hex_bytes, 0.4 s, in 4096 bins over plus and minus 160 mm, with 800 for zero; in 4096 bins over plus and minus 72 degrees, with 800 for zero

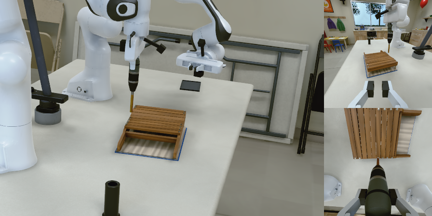R -62 481 1771, 0 100 1, -14 1 -99, 37. L 175 557 2056, -44 7 -90, -90 0 44, 14. Camera 751, 3 34 94, 100 -8 0

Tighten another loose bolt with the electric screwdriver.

7FA805861800800800FBE800800800800800800D43
